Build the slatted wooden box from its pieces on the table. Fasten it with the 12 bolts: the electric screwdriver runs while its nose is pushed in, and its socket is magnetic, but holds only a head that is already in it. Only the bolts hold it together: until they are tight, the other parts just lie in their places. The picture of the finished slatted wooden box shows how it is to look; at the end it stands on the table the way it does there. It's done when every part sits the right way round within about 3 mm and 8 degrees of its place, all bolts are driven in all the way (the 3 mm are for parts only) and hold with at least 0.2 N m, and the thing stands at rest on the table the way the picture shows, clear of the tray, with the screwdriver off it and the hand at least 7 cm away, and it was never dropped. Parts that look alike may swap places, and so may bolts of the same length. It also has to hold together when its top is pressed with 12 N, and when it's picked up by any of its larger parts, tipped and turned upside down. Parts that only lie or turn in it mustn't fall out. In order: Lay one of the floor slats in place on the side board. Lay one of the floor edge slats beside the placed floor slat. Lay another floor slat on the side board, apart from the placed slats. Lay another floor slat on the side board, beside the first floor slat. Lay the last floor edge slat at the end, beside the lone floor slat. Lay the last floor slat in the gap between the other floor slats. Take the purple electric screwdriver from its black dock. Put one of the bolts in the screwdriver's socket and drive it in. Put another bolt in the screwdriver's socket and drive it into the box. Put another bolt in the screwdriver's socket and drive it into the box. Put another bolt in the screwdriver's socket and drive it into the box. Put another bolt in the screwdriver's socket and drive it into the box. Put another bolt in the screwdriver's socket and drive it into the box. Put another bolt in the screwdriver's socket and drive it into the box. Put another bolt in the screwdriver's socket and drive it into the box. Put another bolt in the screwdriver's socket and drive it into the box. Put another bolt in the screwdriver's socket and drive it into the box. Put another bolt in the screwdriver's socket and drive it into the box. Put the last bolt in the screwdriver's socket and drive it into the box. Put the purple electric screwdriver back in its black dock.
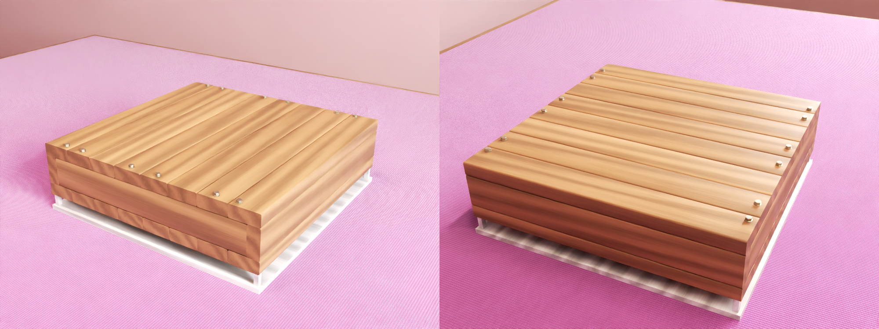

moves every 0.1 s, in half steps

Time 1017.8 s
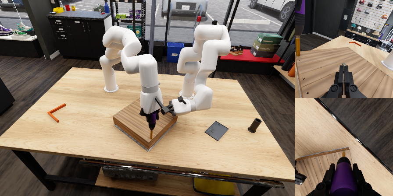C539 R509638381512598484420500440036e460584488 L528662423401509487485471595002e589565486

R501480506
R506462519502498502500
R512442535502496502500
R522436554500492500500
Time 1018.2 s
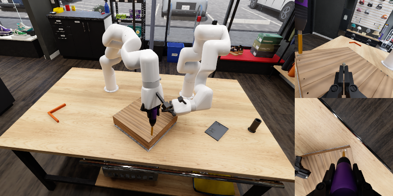C539 R510632385511598485421500438036e459582490 L528662423401509487485471595002e589565486

R527444570500490500500
R535446585500490500500
R536442591500490500500
R534446593502488500500
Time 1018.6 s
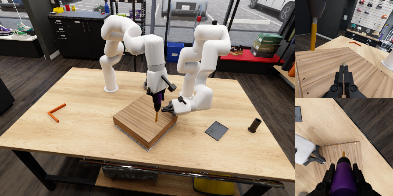C539 R517621401513598485426500433036e456573501 L528662423401509487485471595002e589565486

R534452595502488500500
R531462583500490500500
R523480566500494502500
R513498547502496502500
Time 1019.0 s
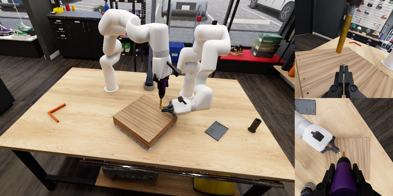C539 R523614418513598487430499428036e451568510 L528662423401509487485471595002e589565486

R513500533
R506504515
hold
R502500502
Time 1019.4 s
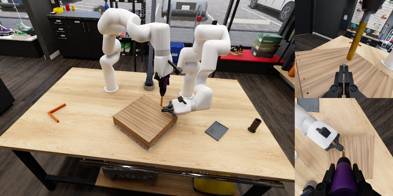C539 R524614422513598487431500427036e449567512 L528662423401509487485471595002e589565486

hold
hold
hold
hold
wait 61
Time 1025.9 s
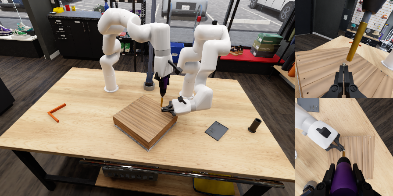C539 R525615422513598487431500427036e449567512 L528662423401509487485471595002e589565486

hold
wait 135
R500498498
R505502493
R509508489
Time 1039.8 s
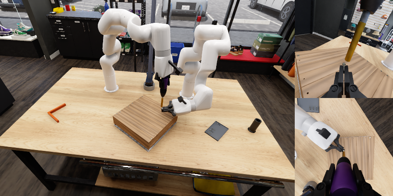C539 R525615422513598487431500427036e450567511 L528662423401509487485471595002e589565486

R505510493
R502504498
R500502500 L500498500
R500506500
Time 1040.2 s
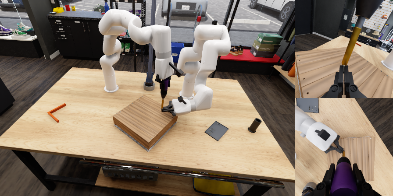C539 R526617421513598487431500427036e451568510 L528662423401509487485471595002e589565486

R500504498
R500502496
R499502494
R499502494 L500498498494500501500
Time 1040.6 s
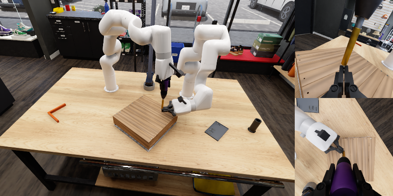C539 R526617420513598488431501427036e451568510 L528662423401509487485471595002e589565486

R500502498 L500500498478502498500
L502500496465502496500
L501500494461500496500
L501500494467500495500
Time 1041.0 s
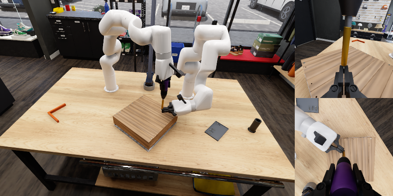C539 R526617420513598488431500427036e451568510 L528662422401509486485491598002e589565486

L500500498482500498500
hold
hold
hold
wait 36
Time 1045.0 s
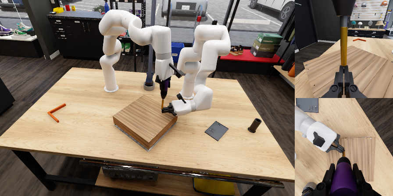C539 R526617420513598488431500427036e451568510 L528662421402509485485499599002e589565486

R498498500498504500500
R498498500498518500500e503498510
R498498500498532500500
R500498500498540500500
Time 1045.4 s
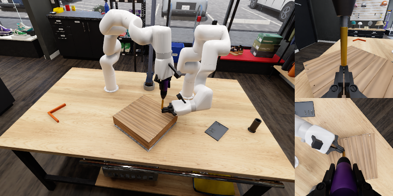C539 R525617420511598486421500439036e452568511 L528662421402509485485499599002e589565485

R500500500498540500500
R500498498498540500500
R500498498500536500500
R500498500 L500498500
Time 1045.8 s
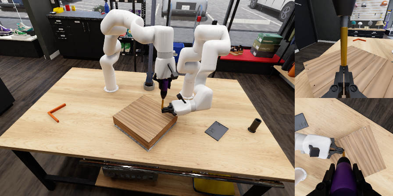C539 R525617420507598484407500462036e453568511 L528662421402509485485499599002e589565485

R500498502498506500500
hold
hold
hold
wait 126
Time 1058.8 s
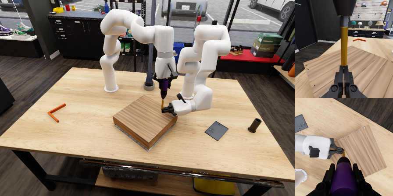C539 R525617420507598483407500463036e453568512 L528662421402509485485499599002e589565486

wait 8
L500500500500500500514
L500500500500500500510
hold
hold
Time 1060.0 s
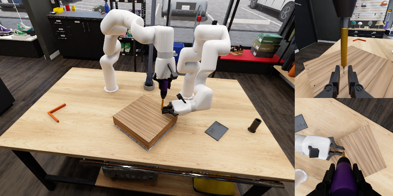C539 R525618420507598483407500463036e453568512 L528662421402509485485499599016e589565486

hold
L506502501
L512502503500500500493
L526502503500500496500
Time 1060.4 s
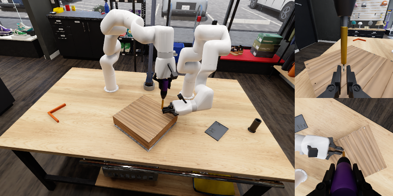C539 R525617420507598483407500463036e453568512 L530662422402509485485499599008e589565486

L541502506499504492500
R497500490500498500500 L561508506502510484500
R492502479500496500500 L577516508503516472500
R483510457500490500500 L589522509502522460500
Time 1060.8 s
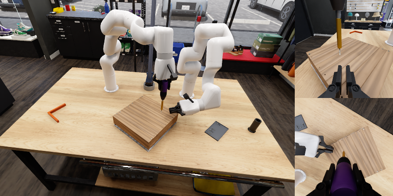C539 R524618417507598483408500461036e453569511 L543665424403524493493500600008e591564489

R477516436500486500500 L604530509501530448500
R471524417502482500500 L611534508500532442500
R470522407500480500500 L615536508498534440500
R466524405500478500500 L619536508494534438500
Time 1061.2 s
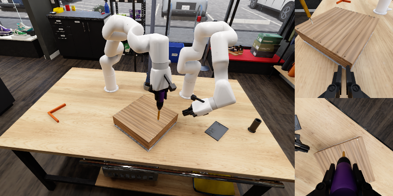C539 R518623400509598485414500449036e458574501 L566672426421559512515500599008e592563493

R467526411500480498500 L615536508490534439500
R472524426500484498500 L617530506484534439500
R480522448498488498500 L617526506482536440500
R493516473498492500500 L619528506480534440500
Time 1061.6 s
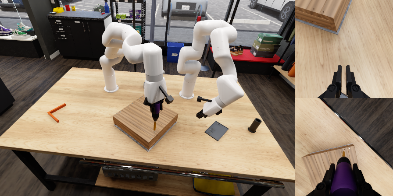C539 R513628386511598485420500440036e459582490 L591678427455588518537500593008e592561498

R497510488 L615536508476534442500
R500504498500500500500 L617538504472532445500
L617536502468534445500
L604534499469530451500
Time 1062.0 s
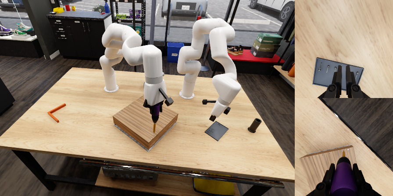C539 R513629385511598485420500439036e459583489 L615685428494600505558500582008e592561504

L595534500470528459500
L568534501477522470500
L544534501484514480500
L520530500491508489500
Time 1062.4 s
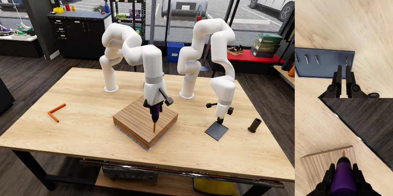C539 R513629386511598485420500439036e459583489 L627692428512599490568499573008e593561502

L508520501
R498498500
L502502502498500498500
hold
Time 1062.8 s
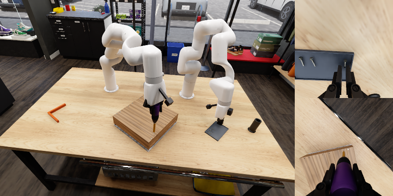C539 R513630386511598485420500439036e459583489 L628694428513598488568500573008e594561500

hold
L498500498
hold
hold
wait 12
